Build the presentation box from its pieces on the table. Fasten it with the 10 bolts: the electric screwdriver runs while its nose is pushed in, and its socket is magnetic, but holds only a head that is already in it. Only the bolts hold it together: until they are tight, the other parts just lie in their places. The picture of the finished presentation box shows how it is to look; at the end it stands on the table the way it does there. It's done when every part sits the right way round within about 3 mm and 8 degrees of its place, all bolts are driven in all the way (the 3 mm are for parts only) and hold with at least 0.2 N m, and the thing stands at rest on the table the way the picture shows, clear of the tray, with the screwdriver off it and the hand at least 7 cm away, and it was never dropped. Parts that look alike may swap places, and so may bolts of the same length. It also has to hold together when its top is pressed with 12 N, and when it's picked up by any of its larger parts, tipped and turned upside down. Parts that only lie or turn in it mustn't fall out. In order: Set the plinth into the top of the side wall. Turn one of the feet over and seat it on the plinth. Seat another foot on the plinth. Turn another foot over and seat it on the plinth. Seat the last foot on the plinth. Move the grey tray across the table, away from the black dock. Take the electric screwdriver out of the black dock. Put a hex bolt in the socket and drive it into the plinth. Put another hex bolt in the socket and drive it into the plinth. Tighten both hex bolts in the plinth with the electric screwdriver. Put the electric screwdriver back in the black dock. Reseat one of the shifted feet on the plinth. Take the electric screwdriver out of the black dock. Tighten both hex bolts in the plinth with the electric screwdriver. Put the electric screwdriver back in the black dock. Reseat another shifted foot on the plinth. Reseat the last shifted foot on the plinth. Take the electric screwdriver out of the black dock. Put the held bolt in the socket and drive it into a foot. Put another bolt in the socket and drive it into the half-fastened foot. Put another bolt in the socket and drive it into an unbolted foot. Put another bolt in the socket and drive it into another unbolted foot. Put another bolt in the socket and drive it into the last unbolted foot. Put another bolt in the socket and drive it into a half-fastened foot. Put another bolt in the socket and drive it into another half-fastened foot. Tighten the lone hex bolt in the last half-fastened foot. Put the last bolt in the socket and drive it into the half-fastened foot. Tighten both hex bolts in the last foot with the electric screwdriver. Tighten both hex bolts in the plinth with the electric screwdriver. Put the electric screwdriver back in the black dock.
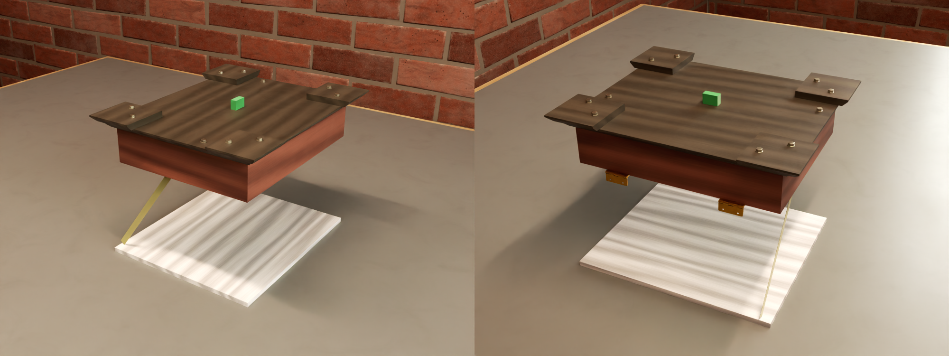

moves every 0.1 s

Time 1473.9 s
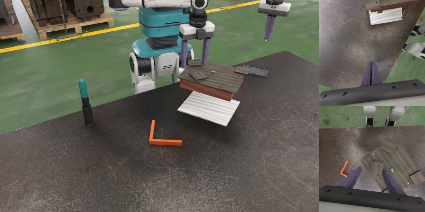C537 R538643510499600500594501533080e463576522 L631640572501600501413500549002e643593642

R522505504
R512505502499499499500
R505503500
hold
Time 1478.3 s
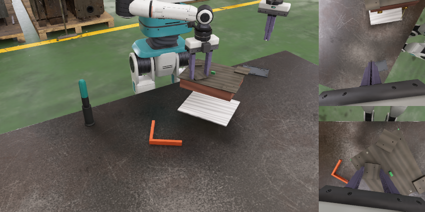C537 R543657511500600500594500535058e469584523 L631640572501600501413500549002e643592642

hold
hold
hold
hold
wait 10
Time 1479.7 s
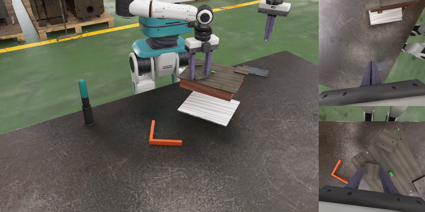C537 R543657511500600500594500535058e469584523 L631640572501600501413500549002e643593642

R500497500
R500492500
R500485500500501500500
R500480499500503500500
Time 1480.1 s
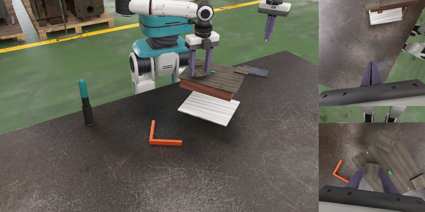C537 R543652511500600500594500534058e469582523 L631640572501600501413500549002e643593642

R499482500500507500500
R497488501500513500500
R495495501500519500500
R494498501500523500500
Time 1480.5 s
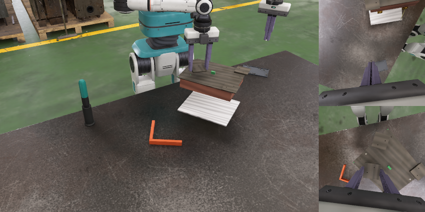C537 R541648511500600500599500511058e467579522 L631640572501600501413500549002e643593642

R493500501500525500500
R492500500500526500500
R492500501501526500500e492495499
R493500501500527500500
